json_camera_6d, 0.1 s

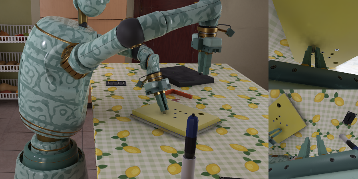R 243 -68 1295, -4 95 31, 43 29 -85, 20. L 128 80 1582, 29 95 -7, 75 -18 64, 11. Base. Camera 617, 4 -95 -31
{"right": {"position": [0.243, -0.068, 1.295], "rotation": [0.901, -0.102, 0.421, 0.432, 0.294, -0.852], "gripper": 0.020}, "left": {"position": [0.128, 0.080, 1.582], "rotation": [-0.598, 0.238, 0.766, 0.748, -0.179, 0.639], "gripper": 0.011}, "base": [0.000, 0.000, 0.000]}

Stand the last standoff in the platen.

{"right": {"position": [0.243, -0.068, 1.295], "rotation": [0.901, -0.102, 0.422, 0.432, 0.294, -0.852], "gripper": 0.020}, "left": {"position": [0.129, 0.083, 1.582], "rotation": [-0.603, 0.237, 0.762, 0.743, -0.181, 0.644], "gripper": 0.000}, "base": [0.000, 0.000, 0.000]}
